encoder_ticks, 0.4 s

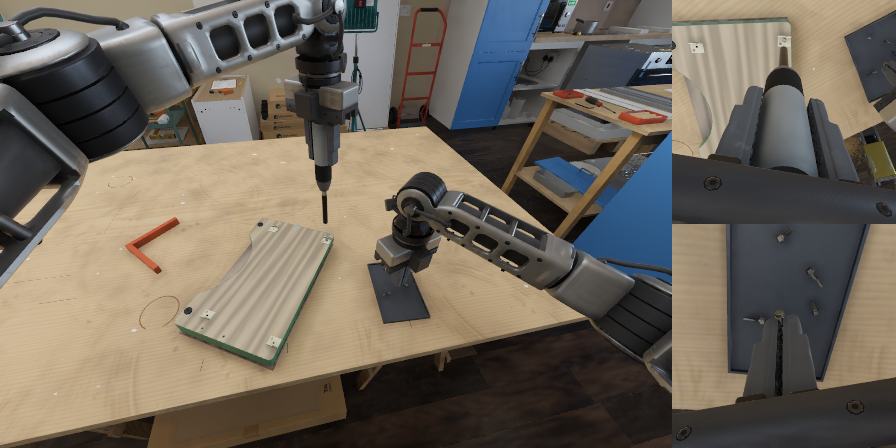R joints 57 25 -65 92 -120 99 26, 455 -102 44, 0 0 -100, 53 -85 0, 2. L joints 101 8 -87 52 -84 100 15, 557 59 265, 0 0 -100, -50 -87 0, 32. Torso joints 367. Base. Head 4 42. Camera 124 6 487, 74 5 -67, 7 -100 0
2698,2337,1307,3093,688,3174,2342,2,3200,2141,1058,2639,1096,3189,2214,32,367,0,0,2048,2093,2525

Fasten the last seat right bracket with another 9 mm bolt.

2706,2338,1312,3100,696,3187,2346,0,3201,2141,1058,2639,1097,3189,2214,0,367,0,0,2048,2092,2526
